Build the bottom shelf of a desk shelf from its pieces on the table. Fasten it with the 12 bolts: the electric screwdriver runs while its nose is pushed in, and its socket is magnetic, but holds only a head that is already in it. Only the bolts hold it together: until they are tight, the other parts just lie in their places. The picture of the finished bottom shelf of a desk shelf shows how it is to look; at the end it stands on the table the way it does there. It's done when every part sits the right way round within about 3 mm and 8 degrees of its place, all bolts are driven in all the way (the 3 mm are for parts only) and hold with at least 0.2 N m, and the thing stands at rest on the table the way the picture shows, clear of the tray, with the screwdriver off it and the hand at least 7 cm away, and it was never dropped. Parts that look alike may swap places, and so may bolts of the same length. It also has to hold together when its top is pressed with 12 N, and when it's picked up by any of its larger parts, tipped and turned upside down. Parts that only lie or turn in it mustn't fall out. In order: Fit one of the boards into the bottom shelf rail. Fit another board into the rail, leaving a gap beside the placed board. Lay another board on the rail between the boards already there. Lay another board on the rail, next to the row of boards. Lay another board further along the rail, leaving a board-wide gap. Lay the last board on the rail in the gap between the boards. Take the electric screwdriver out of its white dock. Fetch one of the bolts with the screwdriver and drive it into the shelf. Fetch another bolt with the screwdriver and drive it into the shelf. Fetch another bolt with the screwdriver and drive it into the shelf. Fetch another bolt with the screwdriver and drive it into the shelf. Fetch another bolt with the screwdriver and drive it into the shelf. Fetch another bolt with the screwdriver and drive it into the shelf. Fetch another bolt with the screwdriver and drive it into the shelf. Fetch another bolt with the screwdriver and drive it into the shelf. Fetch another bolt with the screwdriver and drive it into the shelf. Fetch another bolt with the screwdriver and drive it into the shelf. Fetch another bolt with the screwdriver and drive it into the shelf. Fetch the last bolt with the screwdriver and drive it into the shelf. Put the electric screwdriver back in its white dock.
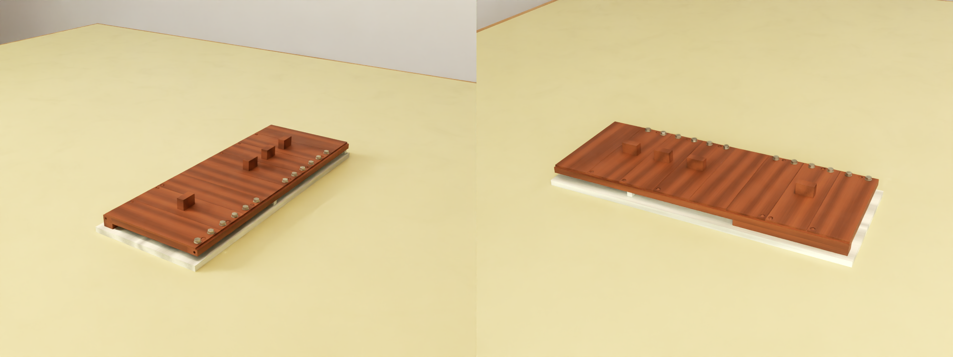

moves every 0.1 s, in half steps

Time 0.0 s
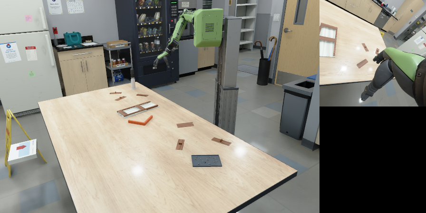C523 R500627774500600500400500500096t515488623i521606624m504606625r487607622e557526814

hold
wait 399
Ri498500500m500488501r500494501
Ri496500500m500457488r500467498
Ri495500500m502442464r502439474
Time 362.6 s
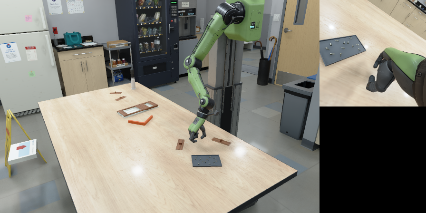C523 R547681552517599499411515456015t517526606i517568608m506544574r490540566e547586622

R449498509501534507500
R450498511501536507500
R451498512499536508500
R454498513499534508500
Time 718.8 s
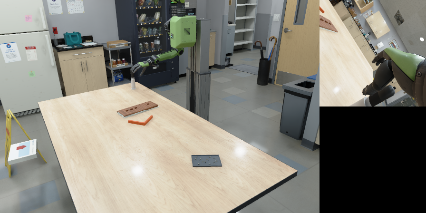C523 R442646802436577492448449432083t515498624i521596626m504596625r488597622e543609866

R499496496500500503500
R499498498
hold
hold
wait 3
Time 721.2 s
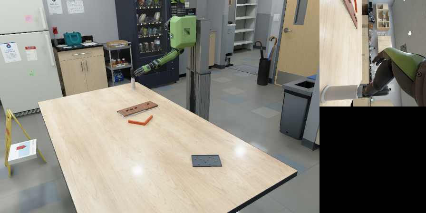C523 R442653811412547498485468406083t515498624i521596626m504596625r488597622e545606868

R503514523524490524500
R503514523522490526500
R504512522522490526500
R503510523524492527500
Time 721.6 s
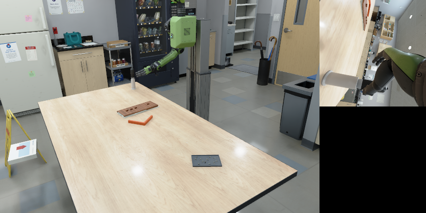C523 R443655815405530498497483402083t515498624i521596626m504596625r488597622e544605869

R503510523524492527500
R503508523522492526500
R503508523521494524500
R503506520519494521500
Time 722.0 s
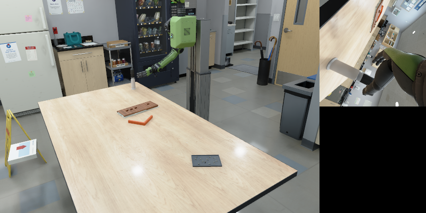C523 R443656820401512496504499400083t515498624i521596626m504596625r488597622e544605870

R501504514512496516500
R501502507507498509500
R498500501502500503500
hold
hold
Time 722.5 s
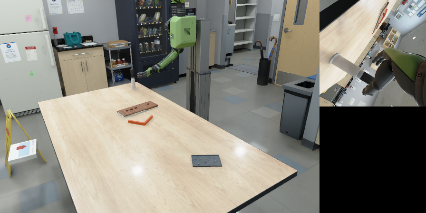C523 R443656822400506495506504400083t515498624i521596626m504596625r488597622e543605870

hold
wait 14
R496500498500502500500t500501500i500498500r500495500
R484502492500506500500t500510501i500496501m500497500
R471502489502508499500t501524500i500488501m500493500r500497500
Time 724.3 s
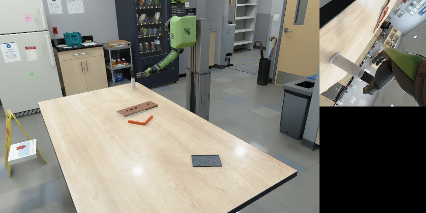C523 R441656821400507497503504400075t515503625i521593626m504594625r488593622e543606869

R461500489502510499500t502537497i499480501m500488500
R454498493500508500500t499493499i500501499m499500500
R448500498500510500500m500504500
R444500500500510500500t499477500
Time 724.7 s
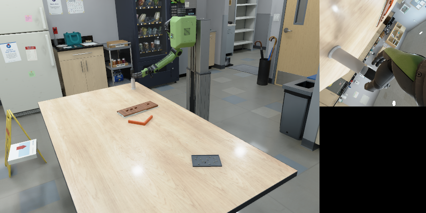C523 R431656820400507504496504400070t515506625i521590626m504592625r488593622e539611865

R444500500500510500500
R448500502500510500500
R452500504500508500500
R459500506500506500500
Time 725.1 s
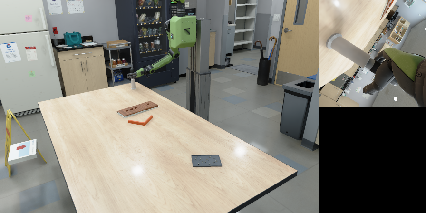C523 R420656821401507510490504401075t515502624i521592625m504592625r488593622e532615861

R468500505500506500500
R475500504
R480500503500504500500
R484500502
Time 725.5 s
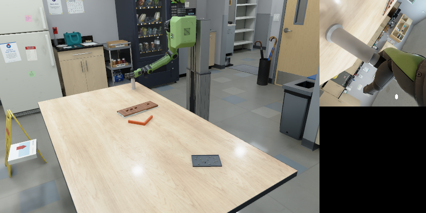C523 R415656822401507513487504401076t515502624i521592625m504592625r488593622e528616859

R490500500
R494500499
hold
R500500500500500500500
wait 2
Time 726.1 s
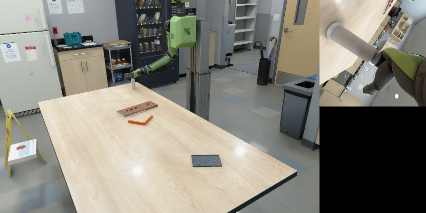C523 R414656822401507514486504401076t515502624i521592625m504592625r488593622e527617858

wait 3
Rt502506501i500486499m500495499r500499500
Rt510524499i500460485m500474492r500483497
Rt513547490i500450457m501450465r501456482
Rt515551481i500469444m501456451r502447451
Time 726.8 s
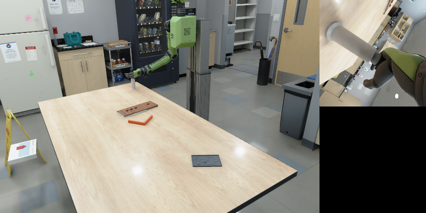C523 R414656822401507514486504401015t524526623i521550607m505562614r488571617e527617858

Rt508537482i500492457m501478451r502466443
Rt505520486i500501483
Rt502507493i500502490r501501484
Rt502506495i500503490m500503490r500503488
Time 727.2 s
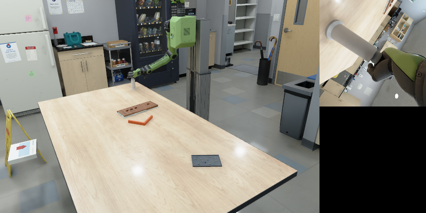C523 R414656823401506514486504401000t534559606i521538574m506537573r490534569e527617859

Rt501504496i499504489m500504490r500504487
Rt499505497i499505489m500505490r500505487
Rt500502499i500506488m500505488r500507488
Rt500502499m500506488r500508488
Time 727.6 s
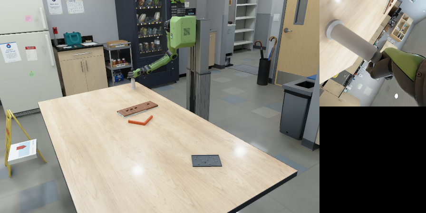C523 R413656823401506514486504401000t534562604i520537572m506537572r490533567e527617858

Rt500503498i500507487r500508487
R506498498i500508487m500507487r499509486
R506494498i500508486m500508487r499510486
R506488498499498498500i500507486m500508486r499510486
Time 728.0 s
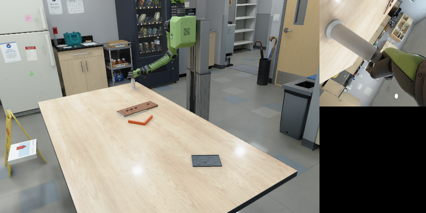C523 R413656823401506514486504401000t535562603i520537571m506536571r490533566e527617859

R506476498499496498500m500509486
R505466496500494497500m500509485r500510486
R502454499500492497500i500508486
R500448497499488498500
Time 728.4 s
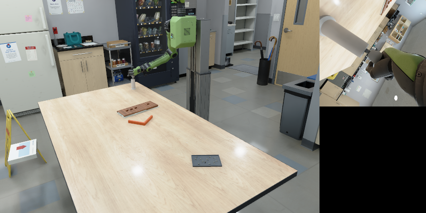C523 R414650822401507510490504401000t535562603i520536571m506536570r491532565e527613864

R499442496500486500500i500508486r499511486
R499438493500484500500
R499436493500482500500
R501438492500478500500
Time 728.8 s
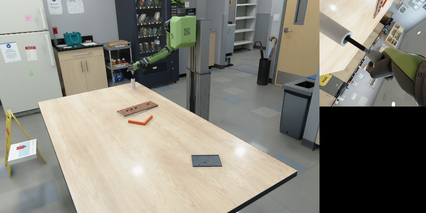C523 R414637820400507498502504400000t535562603i520536570m506535570r491532564e523604874

R501442492500478500500
R501446492499478498500
R499454493499480498500
R501466494500484500500m499509486
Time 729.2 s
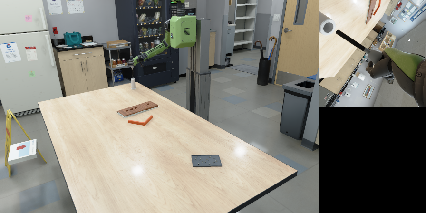C523 R414627818401507484516504401000t535562603i520536570m506535569r491532564e516592883

R502482496500490500500
R500494497
Rr500511487
hold
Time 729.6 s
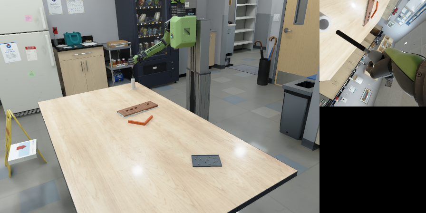C523 R414624817403507478522504403000t535562603i520536570m505535569r491532564e514590884

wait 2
Rm500510486
R500498500502500499500
Ri500508486
hold
